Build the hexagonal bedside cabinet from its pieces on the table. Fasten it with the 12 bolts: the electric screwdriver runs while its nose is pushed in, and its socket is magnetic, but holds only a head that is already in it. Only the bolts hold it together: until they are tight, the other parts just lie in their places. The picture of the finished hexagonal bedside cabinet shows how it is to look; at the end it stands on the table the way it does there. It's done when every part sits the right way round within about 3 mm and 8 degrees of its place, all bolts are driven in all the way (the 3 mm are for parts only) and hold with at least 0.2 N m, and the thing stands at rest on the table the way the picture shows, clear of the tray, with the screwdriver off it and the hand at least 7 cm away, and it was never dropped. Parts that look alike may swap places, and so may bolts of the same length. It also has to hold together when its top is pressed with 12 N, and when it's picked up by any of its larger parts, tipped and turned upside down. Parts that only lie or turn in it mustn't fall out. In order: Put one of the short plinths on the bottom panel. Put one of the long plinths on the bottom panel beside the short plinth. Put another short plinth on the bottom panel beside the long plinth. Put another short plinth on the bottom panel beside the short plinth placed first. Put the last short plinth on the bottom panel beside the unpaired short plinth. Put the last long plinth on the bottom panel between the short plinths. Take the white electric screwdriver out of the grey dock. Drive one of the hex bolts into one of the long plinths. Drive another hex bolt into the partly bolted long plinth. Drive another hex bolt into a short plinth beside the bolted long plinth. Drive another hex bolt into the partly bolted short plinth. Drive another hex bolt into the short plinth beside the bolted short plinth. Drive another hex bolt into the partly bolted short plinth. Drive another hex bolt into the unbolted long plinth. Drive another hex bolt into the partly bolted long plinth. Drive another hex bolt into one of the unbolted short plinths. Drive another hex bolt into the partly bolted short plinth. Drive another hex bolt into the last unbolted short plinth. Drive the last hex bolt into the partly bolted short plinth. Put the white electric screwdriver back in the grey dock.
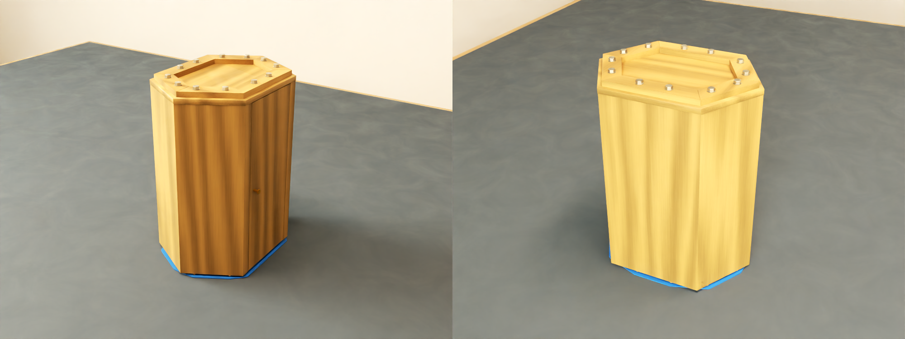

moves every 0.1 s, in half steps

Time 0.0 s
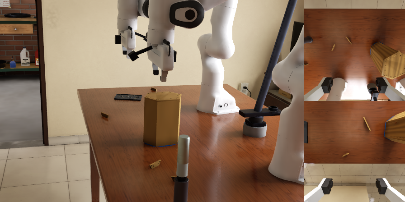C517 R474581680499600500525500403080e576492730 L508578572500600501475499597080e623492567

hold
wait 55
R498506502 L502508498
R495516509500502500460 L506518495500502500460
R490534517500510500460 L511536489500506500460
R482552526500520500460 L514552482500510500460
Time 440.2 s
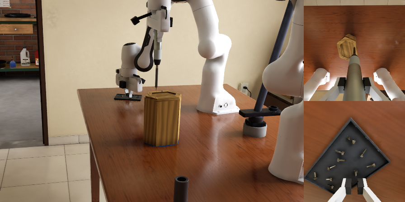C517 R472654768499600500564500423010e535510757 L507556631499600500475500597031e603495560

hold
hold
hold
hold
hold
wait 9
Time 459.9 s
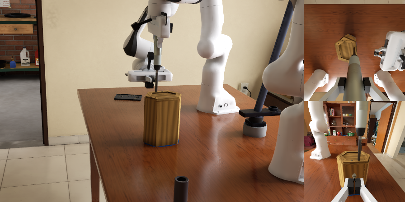C517 R505602656525502403403498475002e547499737 L507561632499600500475500597031e604495562

R508500479
R503500492500500498500
L502510500
R500500500
hold
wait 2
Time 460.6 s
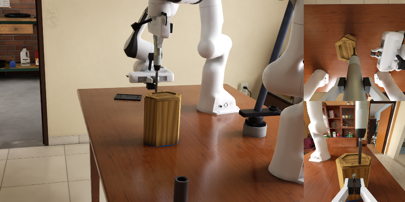C517 R506602653525500403403500475002e546499737 L507561632499600499475500597031e604495562

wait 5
L500502498
L502494498
L502480498
L502466500
L503454506
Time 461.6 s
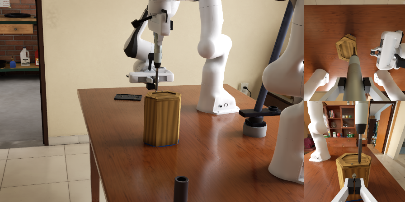C517 R506602653525500403403500475002e546499737 L507559632499600500475500597031e603495560

L503456514
L507468531
L509480547e549498604
L506488560e565508642
L500492564498498502500
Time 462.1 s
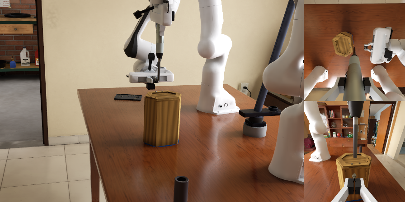C517 R506602653525500403403500475002e546499737 L509550641499600500476500597031e611495578

L493500549
L491500535
R500500500 L494500517
hold
hold
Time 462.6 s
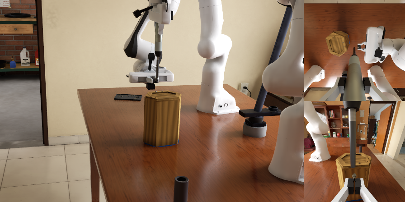C517 R506602653525500403403500475002e546499737 L508550649499600500475500597031e613499591

hold
L500498500
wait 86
R502504496504500502500
R503506492508500503500
R505506487515500505500
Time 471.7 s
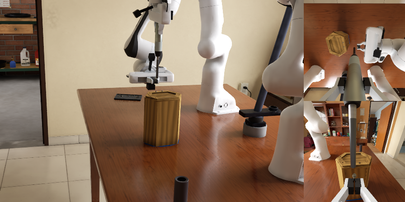C517 R506602652525503403403499475002e547499735 L508550649499600500475500597031e613499591

R506502483517500504500
R506500483517500504500
R505500487512500503500
R501496494
R504492498
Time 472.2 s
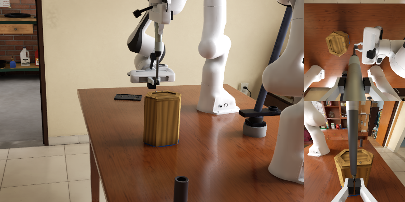C517 R508602649525515404403500475002e555496729 L508550649499600500475500597031e613499591

R502490500
R502492500
R500492500
R500492500
R500490500496500500500
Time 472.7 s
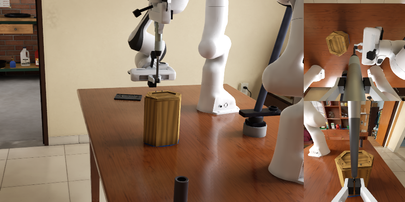C517 R508601649525515404403500475002e559495727 L508550649499600500475500597031e613499591

R500488500494500499507
R498488500492500497500
R498492498492500497500
R500494498494500499500
R500496500 L500504500500502500500
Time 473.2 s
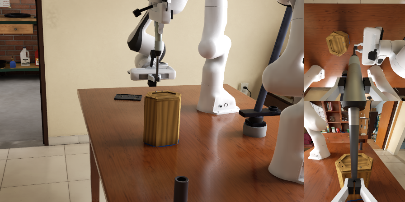C517 R508599649525510404403500475002e557496729 L508550649499600500475500597031e613499591

R500500500
R500504498
hold
hold
R500500500
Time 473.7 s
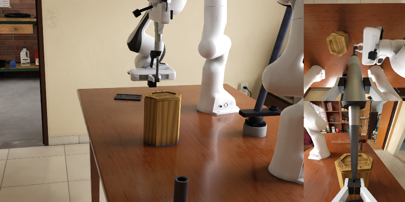C517 R508600649525510404403500475002e556496729 L508550649499600500475500597031e613499591

hold
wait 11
R500500500500500500515
R500500500500500500508
hold
hold
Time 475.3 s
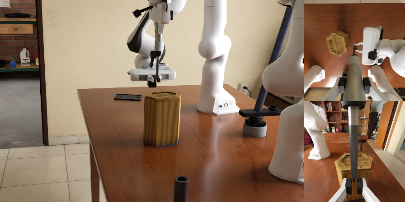C517 R508600649525510404403500475009e555496729 L508550649499600500475500597031e613499591

hold
R500500500500500500497 L500500500
hold
hold
R500498500500500500495
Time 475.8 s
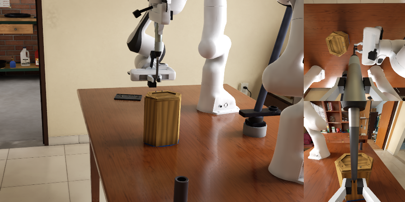C517 R508600649525510404403500475009e555496729 L508550649499600500475500597031e613499591

R499498508
R496498520
R490502537500500502515 L497500490
R483506556504500504495 L496502476
R476512579513500511497 L490506461
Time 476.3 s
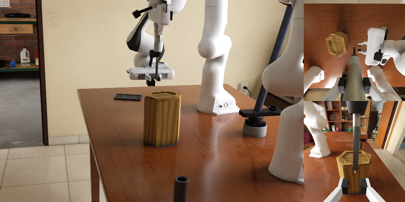C517 R506600656525512404403499475024e557496730 L507551647499600501475499597031e613499589

R473516589522498516497 L488506457
R467520596526496519497 L482510440
R463524596528496519497 L481514432
R463528592530496519500 L481516436e489488451
R465528592530494519497 L482512445
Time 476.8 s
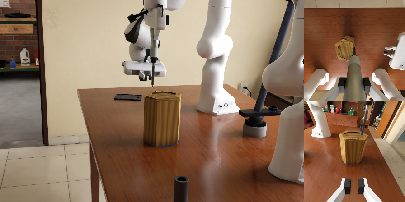C517 R497606680523537410405489471014e562494730 L503554633499600500475500597031e611496580

R464528598530494521500 L486506461
R460532604532494521497 L491502475
R460534604532492519500 L497500488
R462534602532492517500
R462532600532492519500 L500498502
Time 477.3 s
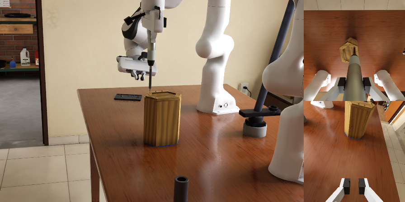C517 R489613704520561423409482462015e560495735 L501556627499600500475500597031e610495576

R460530599532490519497
R460528601532490517500 L500498498
R460530602532490517497
R462532600532490517500
R466536598532490517500e480512538
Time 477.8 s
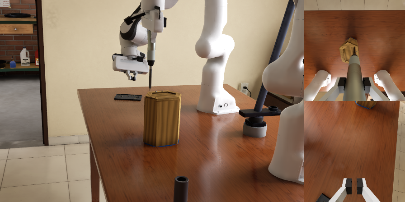C517 R478621733514583447417481448008e555496742 L501556627499600500475500597031e610495576

R466538598532490517500 L500498500
R465540596534488515500
R463544594533488513500
R461548592533488513500
R463552592533488513500
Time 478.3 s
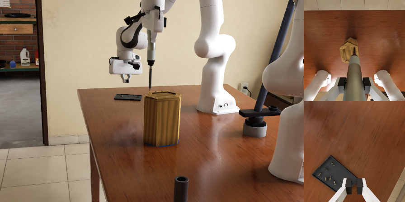C517 R468632759507596473425488435008e547502753 L501555627499600500475500597031e610495576

R465552590533488513500
R470554581531488513500
R474558565527488511500
R482560542521492508500
R488558521513496505500
